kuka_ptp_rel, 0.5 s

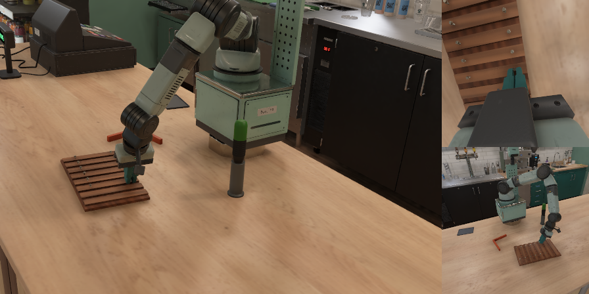R joints -45 66 -29 97 13 36 116, 439 85 35, -6 -39 -92, -99 15 0, 6. Camera 1018 1282 736, -54 -73 -41, -82 57 6

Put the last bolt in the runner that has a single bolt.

PTP_REL {A1 -0.15, A2 -0.64, A3 -0.21, A4 0.33, A5 -0.12, A6 0.31, A7 -0.10}
GRIP(0.0)
